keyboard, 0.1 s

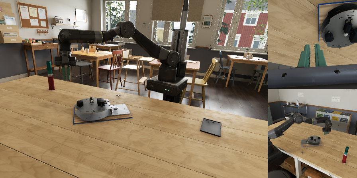R -373 275 893, 13 90 -42, 95 0 30, 10. Base. Camera 1227, 2 34 94, 100 -5 0

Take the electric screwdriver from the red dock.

B 6 -27 0.0
